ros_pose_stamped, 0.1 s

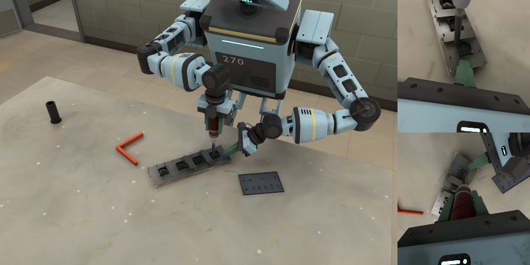R 486 17 170, 0 0 -100, -2 100 0, 37. L 443 57 30, 27 -70 -67, -94 -35 0, 0. Base. Camera 1352 357 921, -70 -32 -64, -42 91 0
right_pose: {position: {x: 0.4860, y: 0.0174, z: 0.1700}, orientation: {x: -0.008, y: 1.000, z: -0.001, w: 0.002}}
right_gripper: {position: 0.0366}
left_pose: {position: {x: 0.4433, y: 0.0571, z: 0.0296}, orientation: {x: 0.750, y: -0.520, z: 0.337, w: 0.230}}
left_gripper: {position: 0.0000}
base: {forward: 0.0000, left: 0.0000, turn_left: 0.000}

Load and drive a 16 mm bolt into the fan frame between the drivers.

right_pose: {position: {x: 0.4863, y: 0.0165, z: 0.1790}, orientation: {x: -0.008, y: 1.000, z: -0.003, w: 0.005}}
right_gripper: {position: 0.0267}
left_pose: {position: {x: 0.4429, y: 0.0580, z: 0.0257}, orientation: {x: 0.753, y: -0.519, z: 0.333, w: 0.229}}
